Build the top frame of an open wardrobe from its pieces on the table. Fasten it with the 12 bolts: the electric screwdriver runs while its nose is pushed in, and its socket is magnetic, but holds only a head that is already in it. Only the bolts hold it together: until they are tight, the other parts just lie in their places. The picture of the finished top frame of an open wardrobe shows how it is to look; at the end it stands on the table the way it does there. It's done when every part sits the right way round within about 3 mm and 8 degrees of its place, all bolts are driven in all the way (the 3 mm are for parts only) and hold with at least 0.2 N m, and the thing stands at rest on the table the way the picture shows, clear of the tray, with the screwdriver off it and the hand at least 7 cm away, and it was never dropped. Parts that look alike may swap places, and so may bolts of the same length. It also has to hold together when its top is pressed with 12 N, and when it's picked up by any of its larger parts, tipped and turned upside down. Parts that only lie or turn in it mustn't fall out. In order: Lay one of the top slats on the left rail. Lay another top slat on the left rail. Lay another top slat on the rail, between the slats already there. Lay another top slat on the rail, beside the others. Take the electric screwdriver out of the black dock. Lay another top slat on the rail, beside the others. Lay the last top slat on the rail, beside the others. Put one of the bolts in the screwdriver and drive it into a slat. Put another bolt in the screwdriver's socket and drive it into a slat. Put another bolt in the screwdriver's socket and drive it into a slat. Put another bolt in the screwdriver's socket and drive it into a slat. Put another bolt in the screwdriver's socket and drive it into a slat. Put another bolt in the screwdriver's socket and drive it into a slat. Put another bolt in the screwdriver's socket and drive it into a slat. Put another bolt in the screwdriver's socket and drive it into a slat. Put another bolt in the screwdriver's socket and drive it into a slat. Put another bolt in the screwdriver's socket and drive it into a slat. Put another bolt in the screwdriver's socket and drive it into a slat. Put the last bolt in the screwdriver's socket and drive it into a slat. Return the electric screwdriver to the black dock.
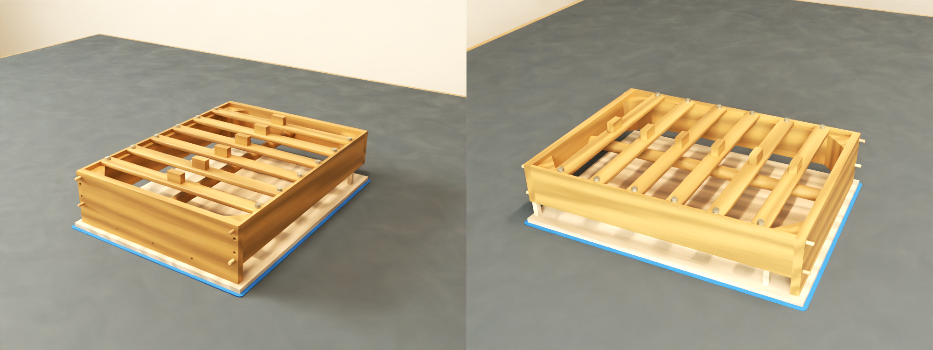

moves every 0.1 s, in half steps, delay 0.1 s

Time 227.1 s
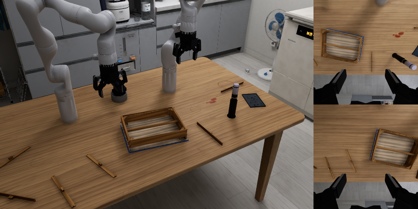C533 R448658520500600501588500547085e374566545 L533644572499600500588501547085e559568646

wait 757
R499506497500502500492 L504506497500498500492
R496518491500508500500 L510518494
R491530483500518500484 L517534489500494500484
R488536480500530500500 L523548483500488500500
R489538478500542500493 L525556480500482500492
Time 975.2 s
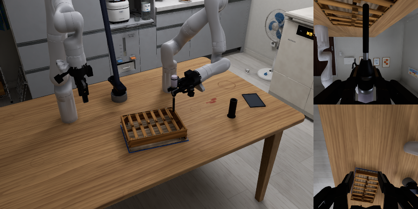C533 R419655511501600500452500588056e389560582 L521673554419518443557500418031e574584622

L602492534500482500500
L602492534500482500500
L603494532499480502500
L603494532499478502500
L602494534500480500500
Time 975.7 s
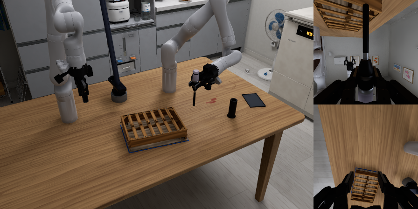C533 R419655511501600500452500588056e389560582 L548671563431517430571500430031e581584635

L601494536500482500500
L602494534499484502500
L602496534499484502500
L601494533500486500500
L601494533500488500500
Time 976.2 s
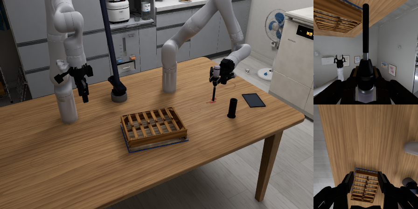C533 R419655511501600500452500588056e389560582 L575670573443517420581500442031e587587644

L601498533500492500500
L596508533498492499500
L577520527
L549536518
L525546509499498502500
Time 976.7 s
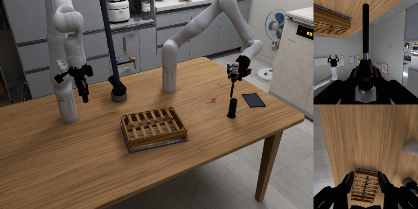C533 R419655511501600500452500588056e389560582 L599672581448517417585499447031e596596649

L510550503
L503542499
L498530499
L498520499
L498514499
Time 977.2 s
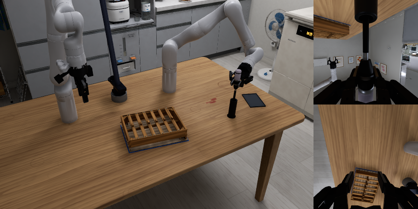C533 R419655511501600500452500588056e389560582 L601683582448516416585500448031e602603649

L500510500
hold
hold
hold
hold
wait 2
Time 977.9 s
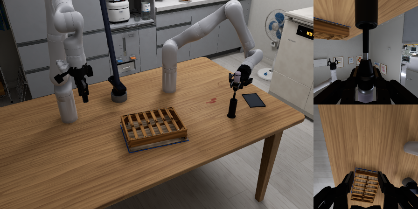C533 R419655511501600500452500588056e389560582 L601685582448517416585500448031e603604649

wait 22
L500500500
L501512498
L501526498
L498540499
L498544499
L500544500
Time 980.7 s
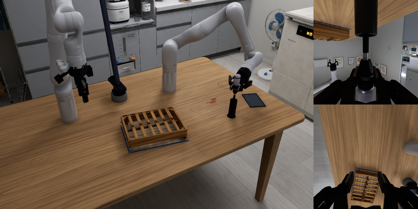C533 R419655511501600500452500588056e389560582 L601691582448517416585500448031e606609648

L501538498
L500530500
L500522500
L500516500
L500514500
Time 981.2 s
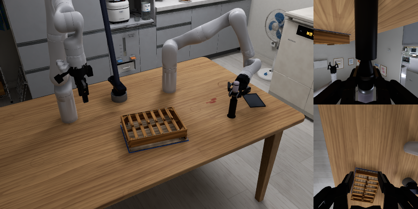C533 R419655511501600500452500588056e389560582 L601700582448516416585500448031e610615648

L500510500
L502506501
hold
L500502500
hold
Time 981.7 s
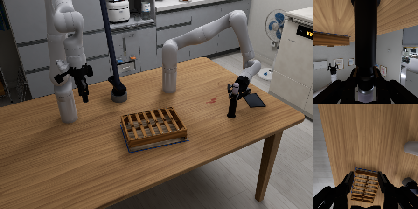C533 R419655511501600500452500588056e389560582 L601702582448517416585500448031e610617648

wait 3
L498500499500500500529
hold
hold
L502500501
hold
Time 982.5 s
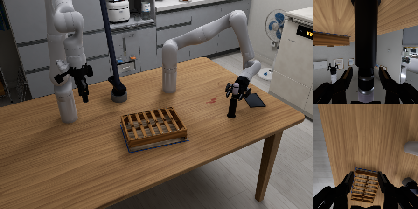C533 R419655511501600500452500588056e389560582 L601702582448517416585500448060e610617648

hold
L505500507
L513500521
L525498541
L536492559
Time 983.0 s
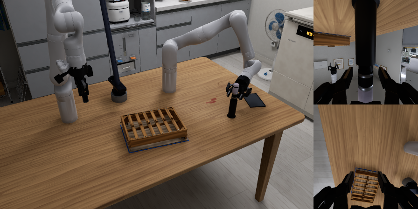C533 R419655511501600500452500588056e389560582 L603702585448517416585500448060e611617651

L537476562
L531452551
L519428531
L511416517e470446534
L503422506
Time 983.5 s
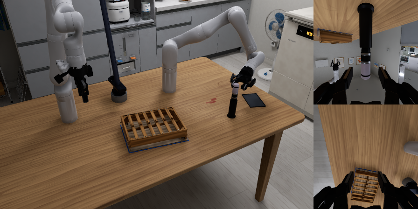C533 R419655511501600500452500588056e389560582 L610690597448517416585500448060e607610660

L502436501
L499452497
L498466499
L500476500e491488511
L500484500
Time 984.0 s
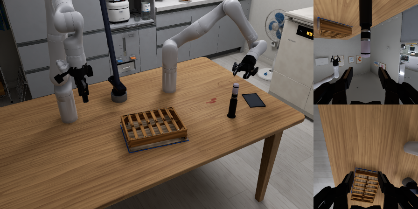C533 R419655511501600500452500588056e389560582 L611676597448517416585500448060e602602662

L502492501e497496514
L498496499
hold
hold
hold
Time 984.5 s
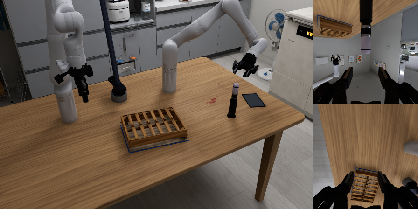C533 R419655511501600500452500588056e389560582 L611675598448517416585500448060e601601663

hold
hold
hold
hold
hold
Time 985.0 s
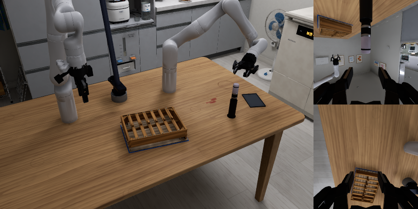C533 R419655511501600500452500588056e389560582 L611675598448517416585500448060e601601663

hold
hold
hold
hold
hold
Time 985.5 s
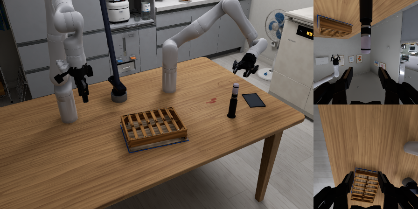C533 R419655511501600500452500588056e389560582 L611675598448517416585500448060e601601663

done
